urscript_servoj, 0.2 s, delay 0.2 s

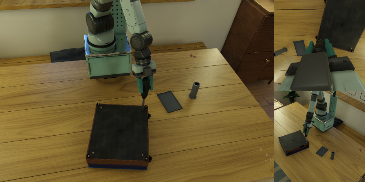R joints -23 18 1 129 -23 14 34, 405 133 257, 36 7 -93, 21 -98 1, 38. Camera 1063 -76 973, -66 17 -73, 20 98 5
servoj([-0.4081, 0.3161, 0.0215, 2.2464, -0.4052, 0.2367, 0.5969])
rq_move(152)

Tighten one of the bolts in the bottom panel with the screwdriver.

servoj([-0.4180, 0.3247, 0.0104, 2.2501, -0.4129, 0.2236, 0.6059])
rq_move(255)
